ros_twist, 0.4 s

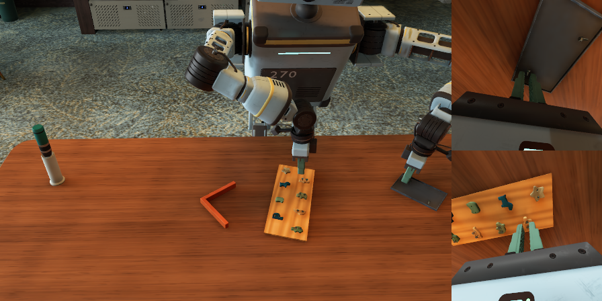R 416 -17 61, 3 10 -99, -97 26 0, 12. L 419 337 16, -5 -7 -100, 82 -57 0, 11. Base. Camera 1353 -278 893, -78 1 -63, 2 100 0

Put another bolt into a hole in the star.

right_twist: {linear: {x: 0.000, y: 0.000, z: 0.000}, angular: {x: 0.00, y: 0.00, z: 0.00}}
right_gripper: {position: 0.012}
left_twist: {linear: {x: 0.001, y: -0.001, z: -0.002}, angular: {x: 0.00, y: 0.00, z: 0.00}}
left_gripper: {position: 0.008}
cmd_vel: {linear: {x: 0.000, y: 0.000}, angular: {z: 0.000}}
